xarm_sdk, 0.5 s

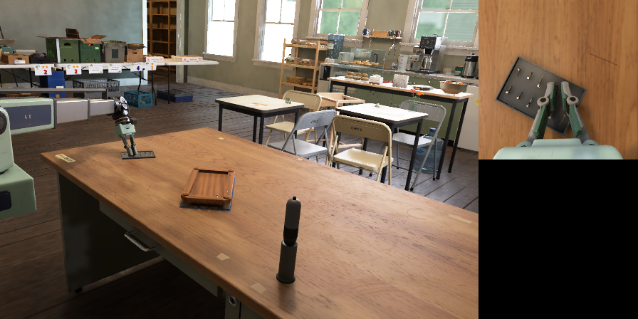R 748 443 23, 3 -50 -87, -100 -6 1, 11. Base. Camera -147 -1109 578, 68 66 -31, 71 -70 6
arm.set_servo_cartesian([747.7, 443.5, 22.6, 179.6, -30.0, -86.3])
arm.set_gripper_position(96)
base.move(0.0, 0.0, 0.0)

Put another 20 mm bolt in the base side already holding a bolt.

arm.set_servo_cartesian([744.3, 443.3, 27.6, 180.1, -32.1, -78.6])
